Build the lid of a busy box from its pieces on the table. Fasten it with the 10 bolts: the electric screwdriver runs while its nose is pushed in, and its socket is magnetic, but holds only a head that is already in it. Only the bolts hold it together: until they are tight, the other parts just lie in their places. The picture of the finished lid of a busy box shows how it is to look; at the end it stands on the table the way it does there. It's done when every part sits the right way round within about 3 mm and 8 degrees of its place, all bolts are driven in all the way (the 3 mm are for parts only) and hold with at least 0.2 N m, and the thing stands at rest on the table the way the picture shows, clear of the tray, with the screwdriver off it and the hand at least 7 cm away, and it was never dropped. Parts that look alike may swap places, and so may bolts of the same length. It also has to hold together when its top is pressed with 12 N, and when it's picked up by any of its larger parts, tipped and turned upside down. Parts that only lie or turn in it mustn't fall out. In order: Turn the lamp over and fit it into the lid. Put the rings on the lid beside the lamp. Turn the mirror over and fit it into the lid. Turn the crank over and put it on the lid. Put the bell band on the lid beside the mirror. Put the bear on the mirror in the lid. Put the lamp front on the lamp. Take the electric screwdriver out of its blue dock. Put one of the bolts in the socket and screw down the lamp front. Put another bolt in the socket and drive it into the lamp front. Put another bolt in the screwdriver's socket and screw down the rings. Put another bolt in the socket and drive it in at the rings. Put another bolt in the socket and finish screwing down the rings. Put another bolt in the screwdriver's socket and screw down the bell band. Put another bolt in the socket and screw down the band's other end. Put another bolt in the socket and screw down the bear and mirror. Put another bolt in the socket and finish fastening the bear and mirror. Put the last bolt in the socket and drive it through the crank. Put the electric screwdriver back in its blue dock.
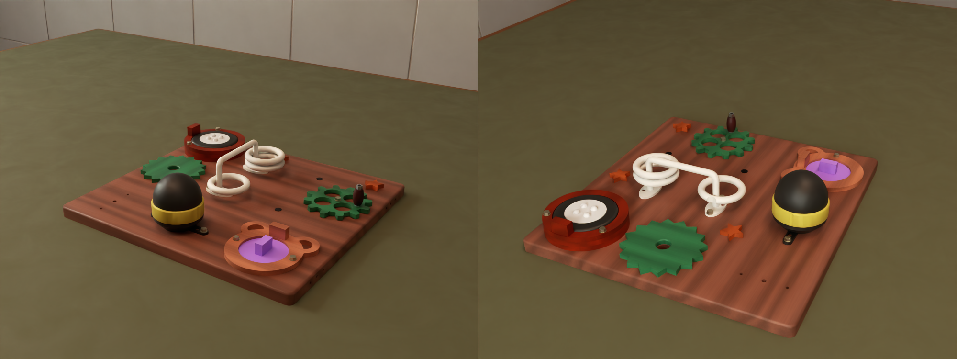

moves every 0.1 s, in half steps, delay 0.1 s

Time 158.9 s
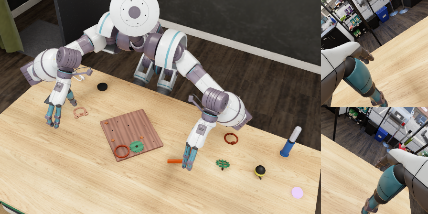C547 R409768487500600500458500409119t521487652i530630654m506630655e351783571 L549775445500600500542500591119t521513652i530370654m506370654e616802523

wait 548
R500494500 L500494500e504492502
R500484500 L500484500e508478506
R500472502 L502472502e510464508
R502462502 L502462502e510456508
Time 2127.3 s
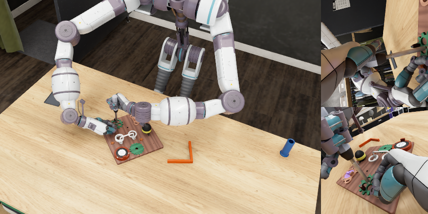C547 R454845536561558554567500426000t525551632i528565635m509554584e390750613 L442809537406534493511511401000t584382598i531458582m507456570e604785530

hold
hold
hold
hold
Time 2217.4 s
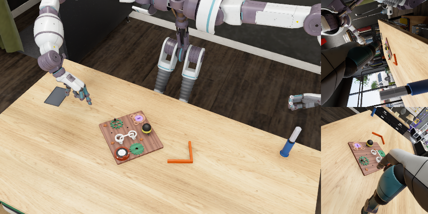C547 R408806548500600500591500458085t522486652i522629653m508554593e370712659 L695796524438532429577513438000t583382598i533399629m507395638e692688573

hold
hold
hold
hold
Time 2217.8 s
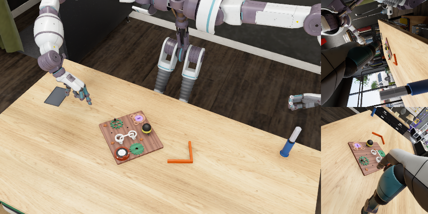C547 R408806548500600500591500458085t522486652i522629653m508554593e370712659 L695796524438532429577513438000t583382598i533399629m507395638e692688573

done
